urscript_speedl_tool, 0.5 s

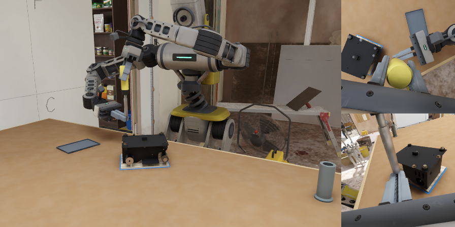R -185 292 1145, 80 23 -56, -57 0 -82, 4. L -184 126 1136, -32 94 -12, -34 0 94, 34. Base. Camera 418, 0 23 97, 100 0 0

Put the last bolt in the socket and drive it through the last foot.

speedl(in_tool([-0.001, -0.001, -0.003, 0.00, -0.01, 0.00]), a=5) # right
rq_move(210) # right
speedl(in_tool([0.000, 0.000, 0.000, 0.00, 0.00, 0.00]), a=5) # left
rq_move(199) # left
set_base([0.000, 0.000, 0.000])
